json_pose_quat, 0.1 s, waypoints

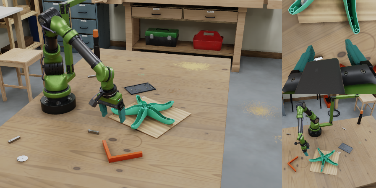R 341 -152 75, 4 23 -97, 96 -28 -3, 84. Camera 788 -1380 809, -23 87 -44, 97 25 -1
{"arm": {"position": [0.341, -0.152, 0.075], "rotation": [0.080, -0.796, -0.595, -0.084], "gripper": 0.084}}

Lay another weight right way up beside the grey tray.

{"arm": {"position": [0.278, -0.189, 0.075], "rotation": [0.026, -0.783, -0.621, -0.024]}}
